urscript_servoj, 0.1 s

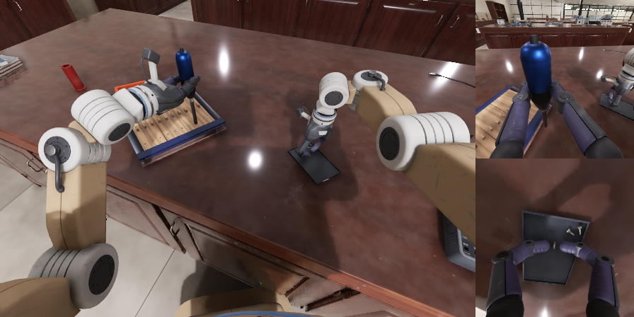R joints 67 11 -3 24 -77 -83 132, 526 -307 7, 0 0 -100, 43 -90 0, 14, tips 0 -16 131, 0 15 131. L joints 36 -9 -5 100 -47 -50 120, 583 20 264, 77 -61 -21, -61 -79 5, 14, tips 0 -8 150, 0 -39 157. Torso joints 430. Base. Head -8 50. Camera 106 -12 534, 63 -9 -77, -14 -99 0
servoj([1.1727, 0.1963, -0.0448, 0.4119, -1.3386, -1.4417, 2.3019]) # right
rq_move(226) # right
set_thumb([0.000, -0.016, 0.131]) # right
set_index([0.000, 0.015, 0.131]) # right
servoj([0.6230, -0.1576, -0.0809, 1.7521, -0.8168, -0.8765, 2.0999]) # left
rq_move(227) # left
set_thumb([0.000, -0.008, 0.150]) # left
set_index([0.000, -0.039, 0.157]) # left
set_torso([0.430])
set_base([0.000, 0.000, 0.0000])
set_head([-0.1412, 0.8737])

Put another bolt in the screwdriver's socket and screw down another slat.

servoj([1.1824, 0.1977, -0.0305, 0.4094, -1.3850, -1.4568, 2.3395]) # right
rq_move(225) # right
set_thumb([0.000, -0.015, 0.131]) # right
set_index([0.000, 0.016, 0.131]) # right
servoj([0.6243, -0.1573, -0.0814, 1.7531, -0.8180, -0.8785, 2.1005]) # left
rq_move(254) # left
set_thumb([0.004, -0.058, 0.108]) # left
set_index([-0.004, 0.027, 0.139]) # left
set_base([0.000, 0.000, 0.0001])
set_head([-0.1402, 0.8737])
